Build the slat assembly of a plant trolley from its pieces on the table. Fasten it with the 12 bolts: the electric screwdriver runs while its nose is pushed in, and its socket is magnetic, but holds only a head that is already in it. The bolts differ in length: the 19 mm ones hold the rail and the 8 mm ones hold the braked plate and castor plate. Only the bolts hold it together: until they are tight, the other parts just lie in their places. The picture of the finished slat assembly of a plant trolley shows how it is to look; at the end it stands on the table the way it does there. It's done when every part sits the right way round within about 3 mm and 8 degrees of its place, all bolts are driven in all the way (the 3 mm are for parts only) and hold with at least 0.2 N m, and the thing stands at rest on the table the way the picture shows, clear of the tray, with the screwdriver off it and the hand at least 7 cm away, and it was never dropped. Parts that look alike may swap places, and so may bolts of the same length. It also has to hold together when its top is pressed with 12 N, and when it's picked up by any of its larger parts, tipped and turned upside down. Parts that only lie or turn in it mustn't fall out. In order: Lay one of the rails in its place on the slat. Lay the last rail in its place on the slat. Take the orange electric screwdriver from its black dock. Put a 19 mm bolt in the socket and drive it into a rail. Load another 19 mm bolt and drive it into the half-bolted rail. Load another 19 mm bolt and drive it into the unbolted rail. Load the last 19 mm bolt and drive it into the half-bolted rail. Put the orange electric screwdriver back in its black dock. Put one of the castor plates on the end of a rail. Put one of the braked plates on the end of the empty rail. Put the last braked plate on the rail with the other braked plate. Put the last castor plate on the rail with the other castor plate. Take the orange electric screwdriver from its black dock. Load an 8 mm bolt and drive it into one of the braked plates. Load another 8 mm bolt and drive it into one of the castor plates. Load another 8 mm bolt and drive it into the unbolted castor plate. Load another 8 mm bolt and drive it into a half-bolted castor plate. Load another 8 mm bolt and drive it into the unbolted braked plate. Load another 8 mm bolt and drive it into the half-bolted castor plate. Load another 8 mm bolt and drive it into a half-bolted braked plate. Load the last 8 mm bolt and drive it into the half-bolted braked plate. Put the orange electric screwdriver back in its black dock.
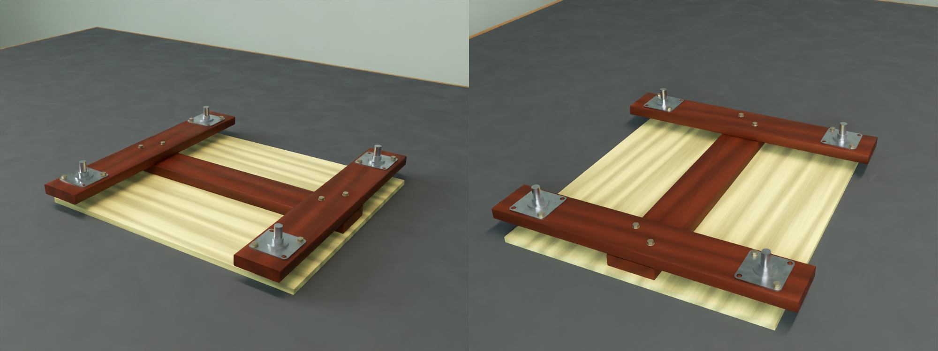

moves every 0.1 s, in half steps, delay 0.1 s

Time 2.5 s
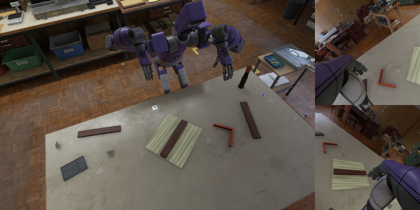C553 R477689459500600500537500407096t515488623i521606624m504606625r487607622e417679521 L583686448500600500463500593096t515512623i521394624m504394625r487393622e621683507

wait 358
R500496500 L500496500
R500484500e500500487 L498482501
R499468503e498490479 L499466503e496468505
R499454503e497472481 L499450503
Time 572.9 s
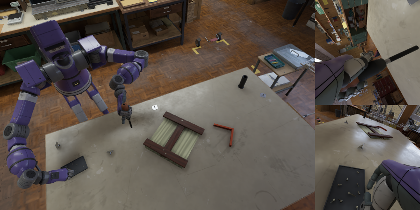C553 R356770332495597522598501519002t518532604i519555605m507544571r490540563e294716374 L461703385582534455551490585000t566404578i521470573m505474565r489475560e465693493

Ri499507503m500500502
hold
Rm500500502r500500502
hold
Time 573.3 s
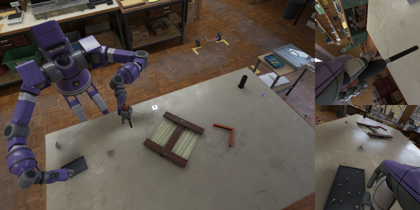C553 R356770332495597522598501519004t518533606i518560607m507544572r490540565e294716374 L461703385582534455551490585000t566404578i521470573m505474565r489475560e465693493

hold
Rm500500501
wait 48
R499504503t500501500i500499500
R497510508500498500500t500503499i500497499m500500499r500500498
R495518516500496500500t500505498i500495498m500500497r500500497
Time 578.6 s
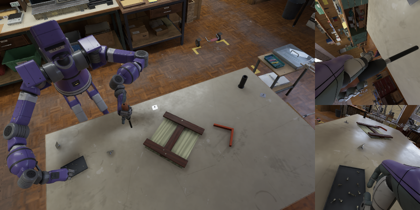C553 R356770332495597522598501519005t518533606i518561608m507543574r490540566e294716374 L461703385582534455551490585000t566404578i521470573m505474565r489475560e465693493

R493526526500494500500t501507497i501494497r500500497
R493532531500494500500t500504499i500497499m500500497r500500497
R492530524499496498500t500504499i500497499m500500497r500500497
R493524517499496498500i500498500m500500497r500500497
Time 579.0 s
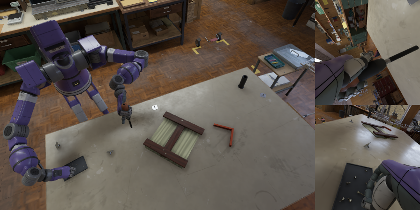C553 R354776338494597522597501523000t518539604i519556605m507543570r490540562e291718376 L461703385582534455551490585000t566404578i521470573m505474565r489475560e465693493

R496520509500498500500t499496502i499503502m500500503r500500502
R501516502m499501504r500500505
R501512502i499503502
R500508500m500500502
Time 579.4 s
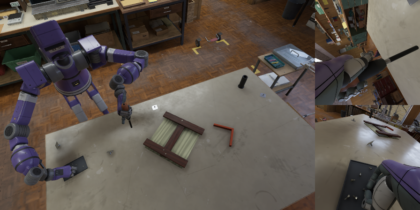C553 R354780340494598522597500524000t517537606i518558607m506544572r490540564e290720377 L461703385582534455551490585000t566404578i521470573m505474565r489475560e465693493

Rm500500502
R500500500
Rm500500501
hold
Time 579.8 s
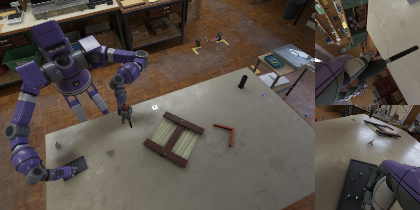C553 R354781340494598521597500524001t517535606i518558608m506544574r490540566e291721377 L461703385582534455551490585000t566404578i521470573m505474565r489475560e465693493

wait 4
R500502500
hold
R500502500
hold
hold
R498502501t501500501
R499502503
hold
R498502505
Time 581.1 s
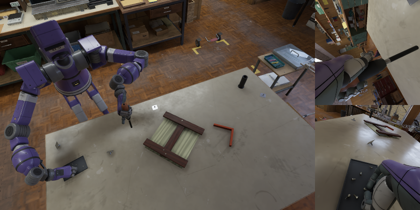C553 R354781340494598521597500524000t518536606i518558608m506544574r490540566e291721378 L461703385582534455551490585000t566404578i521470573m505474565r489475560e465693493

hold
hold
Rt500503501i501496501
hold
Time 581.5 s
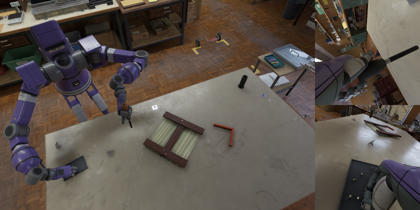C553 R353781340494598521597500524000t518536606i518558608m506544574r490540566e290721378 L461703385582534455551490585000t566404578i521470573m505474565r489475560e465693493

Rt500503500i501495500
Rt499503500i500496500
Rt500503500
Rt500499500i500499500
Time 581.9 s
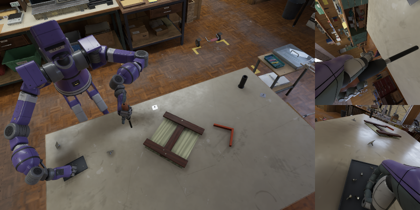C553 R353781340494598521597500524000t518539606i519553608m506544574r490540566e290721378 L461703385582534455551490585000t566404578i521470573m505474565r489475560e465693493

Rt500501498i500497498m500500498r500500499
Rt501502498m500500497r500500497
Rt500504498i500496498m500500497
Rm500500497r500500497e515540519
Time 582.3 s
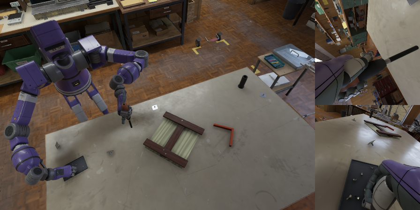C553 R354781340494598521597500524000t518539606i519552607m506544572r490540565e290721378 L461703385582534455551490585000t566404578i521470573m505474565r489475560e465693493

Rm500500497r500500497
Ri501496498m500500497
R500500500t501503499i501497498m500500497r500501497
R500496500m500500497
